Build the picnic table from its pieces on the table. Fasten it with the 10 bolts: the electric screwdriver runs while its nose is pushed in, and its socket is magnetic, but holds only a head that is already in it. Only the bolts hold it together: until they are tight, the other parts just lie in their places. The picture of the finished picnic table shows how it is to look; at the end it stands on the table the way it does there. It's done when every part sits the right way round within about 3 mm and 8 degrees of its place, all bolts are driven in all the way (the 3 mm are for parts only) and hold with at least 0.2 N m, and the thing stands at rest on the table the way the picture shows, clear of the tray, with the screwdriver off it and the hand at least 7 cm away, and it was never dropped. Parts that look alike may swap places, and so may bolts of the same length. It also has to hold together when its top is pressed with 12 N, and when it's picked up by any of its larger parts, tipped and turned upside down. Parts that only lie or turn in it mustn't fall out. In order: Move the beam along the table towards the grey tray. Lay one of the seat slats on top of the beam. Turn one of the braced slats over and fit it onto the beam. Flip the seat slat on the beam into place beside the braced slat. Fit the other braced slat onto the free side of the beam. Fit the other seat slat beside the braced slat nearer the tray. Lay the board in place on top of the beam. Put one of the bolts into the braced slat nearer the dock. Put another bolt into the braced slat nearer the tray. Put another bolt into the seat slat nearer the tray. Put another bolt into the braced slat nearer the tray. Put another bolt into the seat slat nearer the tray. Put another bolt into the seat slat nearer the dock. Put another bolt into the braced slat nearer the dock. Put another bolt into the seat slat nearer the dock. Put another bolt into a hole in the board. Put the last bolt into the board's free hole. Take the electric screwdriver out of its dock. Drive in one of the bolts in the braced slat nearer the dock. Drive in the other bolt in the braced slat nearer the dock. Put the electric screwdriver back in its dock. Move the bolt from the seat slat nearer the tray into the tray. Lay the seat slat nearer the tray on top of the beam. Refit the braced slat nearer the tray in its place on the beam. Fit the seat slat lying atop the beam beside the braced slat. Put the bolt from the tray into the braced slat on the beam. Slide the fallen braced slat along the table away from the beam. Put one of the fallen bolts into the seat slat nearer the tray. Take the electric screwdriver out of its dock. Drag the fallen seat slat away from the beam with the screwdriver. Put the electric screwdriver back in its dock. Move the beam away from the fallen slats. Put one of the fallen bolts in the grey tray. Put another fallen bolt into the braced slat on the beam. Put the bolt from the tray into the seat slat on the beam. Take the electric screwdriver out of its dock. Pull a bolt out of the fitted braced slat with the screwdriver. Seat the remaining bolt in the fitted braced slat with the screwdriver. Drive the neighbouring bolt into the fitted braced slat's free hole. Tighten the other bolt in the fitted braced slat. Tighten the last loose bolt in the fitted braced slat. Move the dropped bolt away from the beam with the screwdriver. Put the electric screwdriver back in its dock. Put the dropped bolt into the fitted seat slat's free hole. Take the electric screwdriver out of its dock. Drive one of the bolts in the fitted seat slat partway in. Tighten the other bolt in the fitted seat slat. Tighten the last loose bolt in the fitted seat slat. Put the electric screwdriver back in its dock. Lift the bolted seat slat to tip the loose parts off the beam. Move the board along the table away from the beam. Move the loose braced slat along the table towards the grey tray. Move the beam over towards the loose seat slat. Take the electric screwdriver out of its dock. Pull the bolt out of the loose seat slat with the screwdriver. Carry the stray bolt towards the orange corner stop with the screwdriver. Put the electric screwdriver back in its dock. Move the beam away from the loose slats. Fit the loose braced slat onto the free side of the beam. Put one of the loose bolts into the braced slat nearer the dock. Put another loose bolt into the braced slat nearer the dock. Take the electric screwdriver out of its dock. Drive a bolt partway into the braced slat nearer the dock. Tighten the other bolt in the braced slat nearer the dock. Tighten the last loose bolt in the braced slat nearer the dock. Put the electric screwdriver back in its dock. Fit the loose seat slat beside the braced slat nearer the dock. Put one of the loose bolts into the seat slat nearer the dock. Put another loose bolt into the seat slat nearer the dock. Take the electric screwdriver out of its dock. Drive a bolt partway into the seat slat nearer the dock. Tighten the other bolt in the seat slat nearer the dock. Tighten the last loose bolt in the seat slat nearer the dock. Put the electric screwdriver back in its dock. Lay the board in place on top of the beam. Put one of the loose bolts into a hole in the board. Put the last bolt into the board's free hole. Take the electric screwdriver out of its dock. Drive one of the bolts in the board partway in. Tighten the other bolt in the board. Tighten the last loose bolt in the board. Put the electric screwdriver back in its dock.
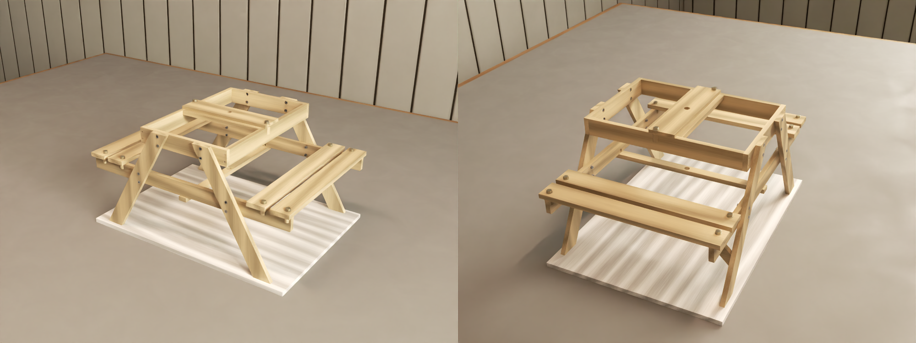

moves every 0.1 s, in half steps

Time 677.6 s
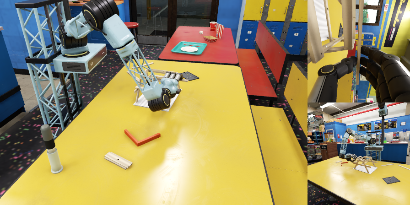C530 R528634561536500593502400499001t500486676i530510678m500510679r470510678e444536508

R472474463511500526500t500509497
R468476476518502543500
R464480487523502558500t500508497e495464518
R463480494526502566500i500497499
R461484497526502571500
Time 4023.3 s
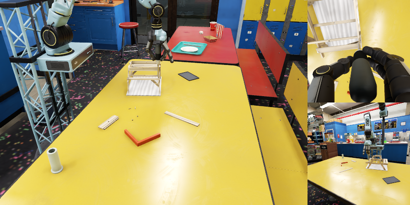C530 R503617606502600500598498478025t500478675i530517678m500526678r470595677e415473590

R504498497
R504498497
hold
hold
R500498500
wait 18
R500498500
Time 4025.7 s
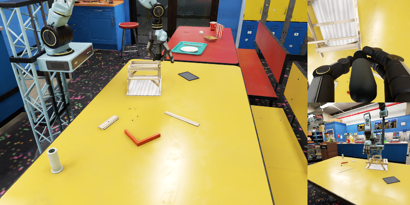C530 R504617605502600500598498478025t500478675i530517678m500526678r470595677e415473590

R500500500
hold
hold
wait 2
R498498499500502500500
hold
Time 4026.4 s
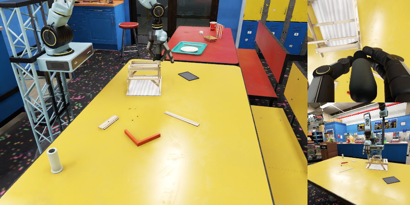C530 R504617605502600500597498478025t500478675i530517678m500526678r470595677e416473590

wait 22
Ri500481492
hold
hold
hold
R500498500
hold
hold
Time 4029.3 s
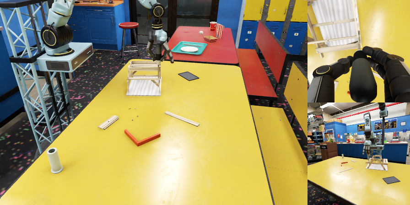C530 R504617605502600500597498477025t500478675i530517678m500526678r470595677e416473590

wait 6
R500496500
R500494500
R500492500
R500490500
hold
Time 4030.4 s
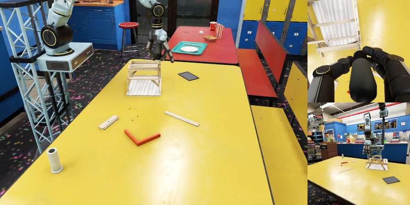C530 R504616605502600500597498477025t500478675i530517678m500526678r470595677e415473590

hold
hold
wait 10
R499496497
R498496495
R499496493
